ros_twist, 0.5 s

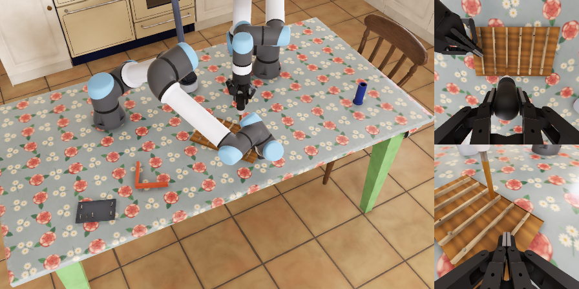R 524 97 801, -75 16 -64, 21 98 0, 0. L 404 88 961, 1 0 -100, -79 -62 -1, 36. Camera 1603 -565 2151, -62 28 -73, 42 91 -1

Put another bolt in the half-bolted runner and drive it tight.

right_twist: {linear: {x: 0.000, y: 0.000, z: 0.000}, angular: {x: 0.00, y: 0.00, z: 0.00}}
right_gripper: {position: 0.000}
left_twist: {linear: {x: 0.001, y: 0.002, z: 0.000}, angular: {x: 0.00, y: 0.00, z: 0.00}}
left_gripper: {position: 0.026}
